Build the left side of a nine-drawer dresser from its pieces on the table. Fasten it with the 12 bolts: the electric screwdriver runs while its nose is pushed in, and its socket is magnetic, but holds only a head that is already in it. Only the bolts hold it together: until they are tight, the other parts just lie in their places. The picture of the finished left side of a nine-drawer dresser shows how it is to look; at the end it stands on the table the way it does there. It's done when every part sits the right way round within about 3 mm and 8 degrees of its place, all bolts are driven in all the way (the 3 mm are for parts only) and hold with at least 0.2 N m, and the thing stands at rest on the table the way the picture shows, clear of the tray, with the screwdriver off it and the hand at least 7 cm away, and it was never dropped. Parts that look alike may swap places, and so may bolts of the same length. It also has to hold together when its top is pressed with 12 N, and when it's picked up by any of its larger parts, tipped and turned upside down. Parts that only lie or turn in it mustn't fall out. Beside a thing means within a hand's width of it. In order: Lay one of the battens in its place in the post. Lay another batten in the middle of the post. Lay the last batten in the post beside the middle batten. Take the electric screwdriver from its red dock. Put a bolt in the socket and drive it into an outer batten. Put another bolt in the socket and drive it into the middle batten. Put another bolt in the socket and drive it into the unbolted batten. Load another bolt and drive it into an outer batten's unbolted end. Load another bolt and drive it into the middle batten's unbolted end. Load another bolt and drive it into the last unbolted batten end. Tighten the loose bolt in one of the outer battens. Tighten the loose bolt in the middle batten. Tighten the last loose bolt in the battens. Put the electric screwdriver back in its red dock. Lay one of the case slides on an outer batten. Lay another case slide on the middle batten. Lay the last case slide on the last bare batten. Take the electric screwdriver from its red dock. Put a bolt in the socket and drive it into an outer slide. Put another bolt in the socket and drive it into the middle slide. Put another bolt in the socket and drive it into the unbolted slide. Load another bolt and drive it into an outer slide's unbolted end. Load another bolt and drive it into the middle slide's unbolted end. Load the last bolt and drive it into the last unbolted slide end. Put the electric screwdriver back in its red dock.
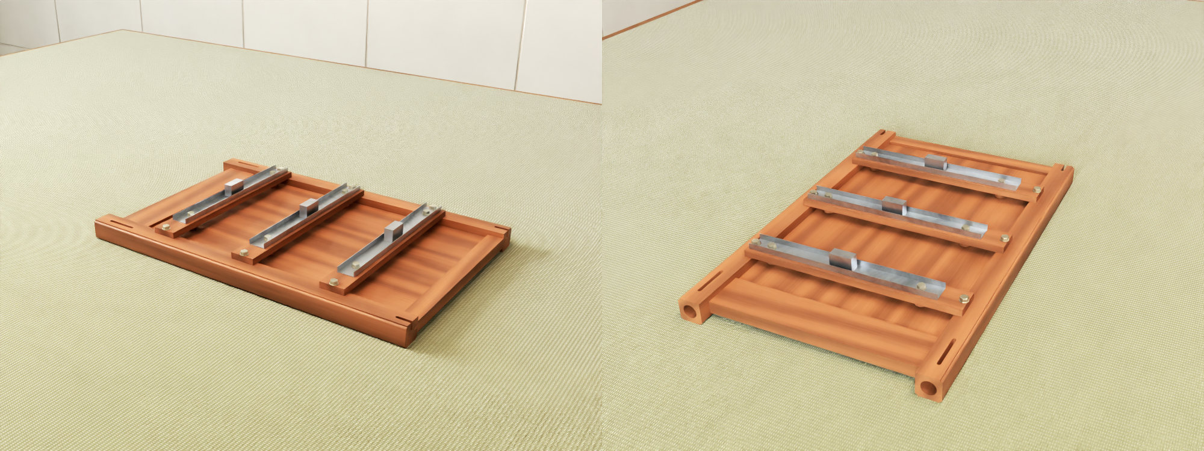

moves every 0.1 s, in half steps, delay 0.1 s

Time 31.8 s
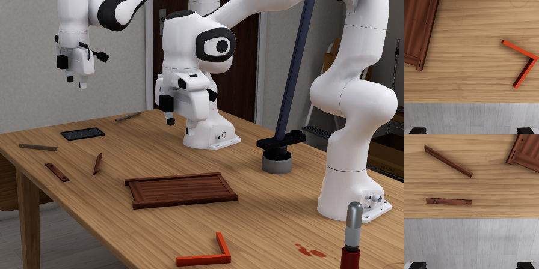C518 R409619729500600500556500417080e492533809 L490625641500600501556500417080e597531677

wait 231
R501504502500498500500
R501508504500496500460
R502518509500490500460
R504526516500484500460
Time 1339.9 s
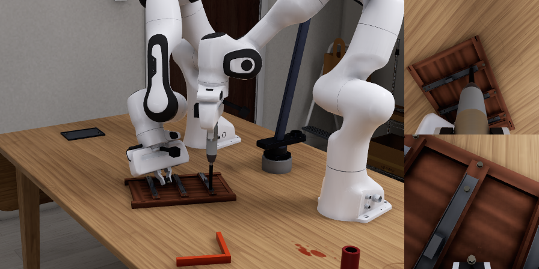C518 R479689705533586460423500437002e479551777 L512647697501600499481499402032e613534696

hold
hold
hold
hold
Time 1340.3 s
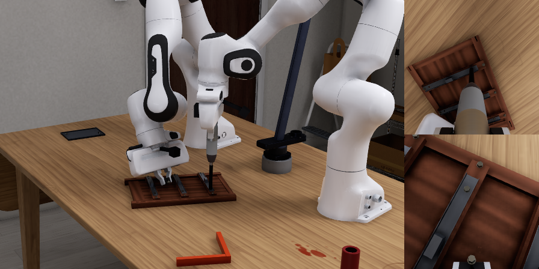C518 R479689705533586460423500437002e479551777 L512647697501600499481499402032e613534696

hold
hold
hold
hold
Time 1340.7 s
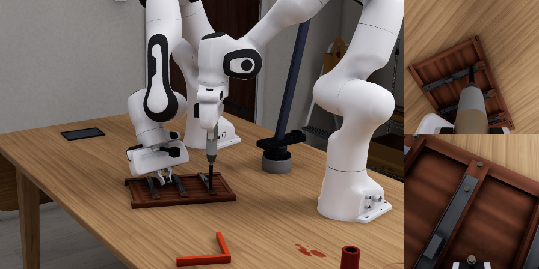C518 R479689705533586460423500437002e479551777 L512647697501600499481499402032e613534696

hold
hold
hold
hold
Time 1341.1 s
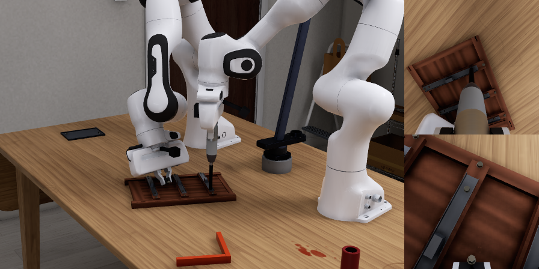C518 R479689705533586460423500437002e479551777 L512647697501600499481499402032e613534696

hold
hold
hold
hold
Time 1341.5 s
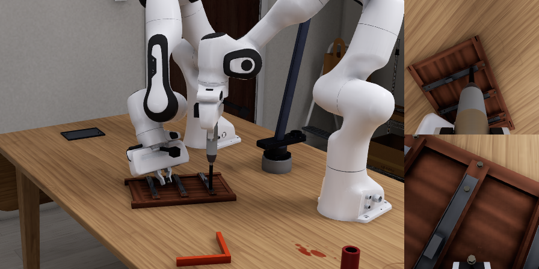C518 R479689705533586460423500437002e479551777 L512647697501600499481499402032e613534696

hold
hold
hold
hold
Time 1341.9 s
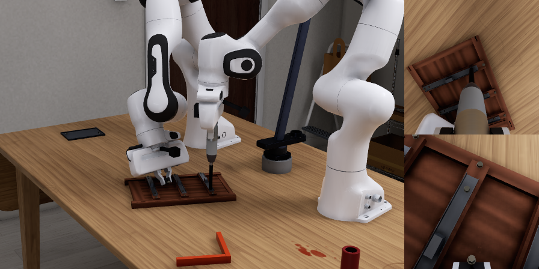C518 R479689705533586460423500437002e479551777 L512647697501600499481499402032e613534696

hold
hold
hold
hold
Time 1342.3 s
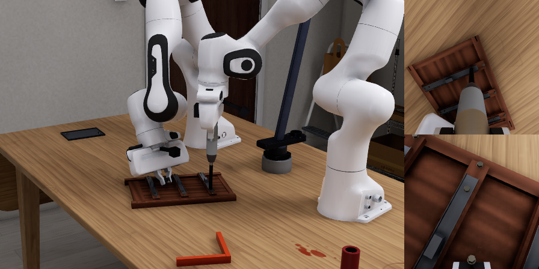C518 R479689705533586460423500437002e479551777 L512647697501600499481499402032e613534696

hold
hold
hold
hold
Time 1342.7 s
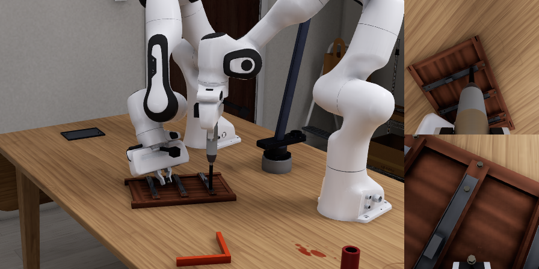C518 R479689705533586460423500437002e479551777 L512647697501600499481499402032e613534696

hold
hold
hold
hold
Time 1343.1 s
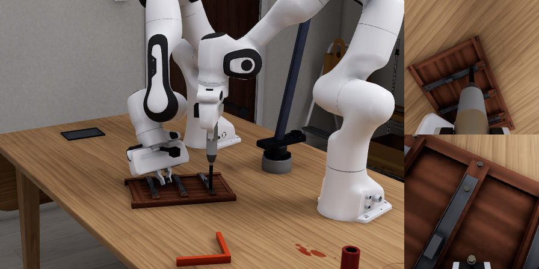C518 R479689705533586460423500437002e479551777 L512647697501600499481499402032e613534696

hold
hold
hold
hold
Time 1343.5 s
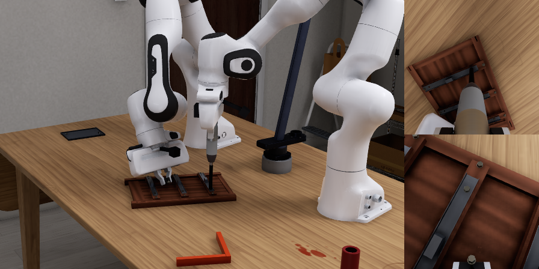C518 R479689705533586460423500437002e479551777 L512647697501600499481499402032e613534696

hold
hold
hold
hold
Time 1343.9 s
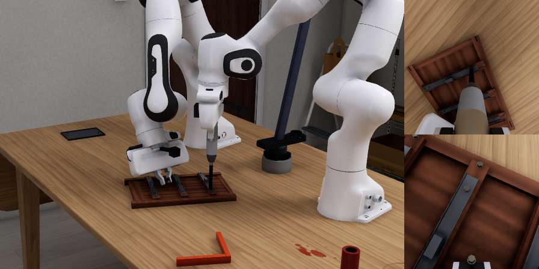C518 R479689705533586460423500437002e479551777 L512647697501600499481499402032e613534696

hold
hold
hold
hold
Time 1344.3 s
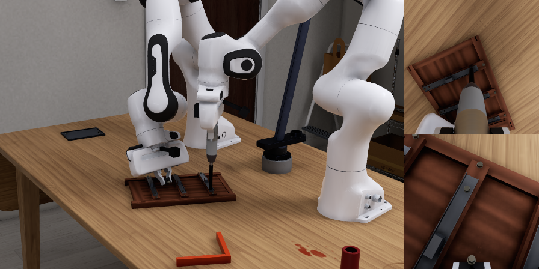C518 R479689705533586460423500437002e479551777 L512647697501600499481499402032e613534696

hold
hold
hold
hold
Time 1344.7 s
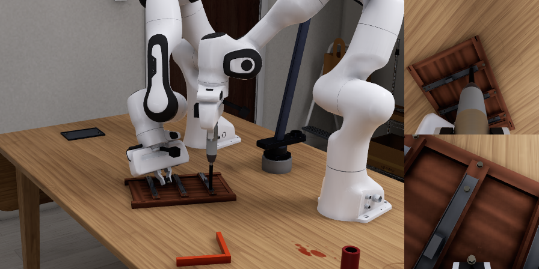C518 R479689705533586460423500437002e479551777 L512647697501600499481499402032e613534696

L502506501
R500502500
R500506500 L501504498
R500508500
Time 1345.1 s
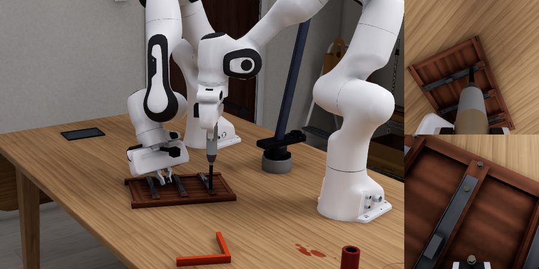C518 R479690705533586460423500437002e478551777 L512647697501600499481499402032e612534696

R501508498 L502504501
L502502501
R501502498
R500502500 L500502500
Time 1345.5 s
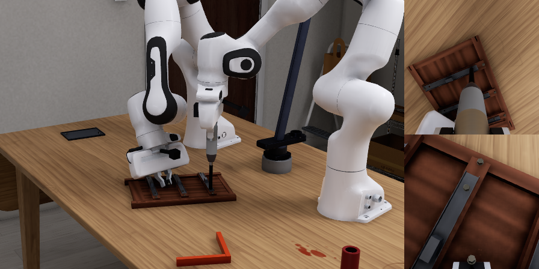C518 R479691705533586460423500437002e478552776 L512647697501600500481500402032e613534696

hold
R500502500 L500502500
R500502500 L500500500
R499504502
